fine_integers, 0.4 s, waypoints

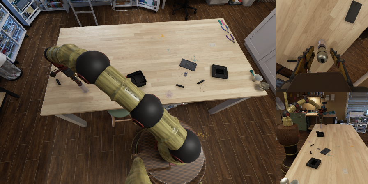R 533 597 168, 0 -2 -100, -78 -62 1, 62. Base. Camera 39 195 968, 41 -4 -91, -9 -100 1
53326,59678,16836,28132,-13594,50,6200,0,0,0

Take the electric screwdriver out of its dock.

53361,59659,15815,28165,-13623,65,6199,-2,1,1
